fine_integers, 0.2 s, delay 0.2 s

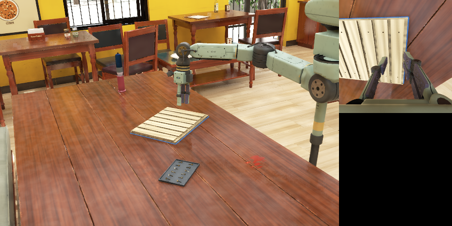R 556 -568 69, 11 7 -99, -81 -57 -12, 41. Base. Camera 1223 892 690, -35 -85 -39, -92 40 -5
55638,-56779,6925,-26882,14012,-947,4087,0,0,0

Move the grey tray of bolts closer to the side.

55633,-56773,7370,-26878,14022,-946,4089,0,24,0
